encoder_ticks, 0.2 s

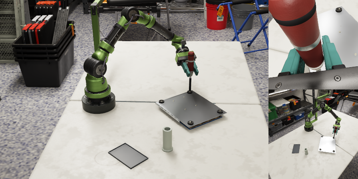R joints -48 42 -19 91 -79 87 -78, 470 85 151, 35 -82 -44, -92 -39 0, 34. Camera 422 -1718 1019, -12 87 -47, 99 11 -4
1507,2532,1828,3078,1154,3033,1156,34

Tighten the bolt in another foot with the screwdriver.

1507,2533,1829,3078,1154,3032,1157,0
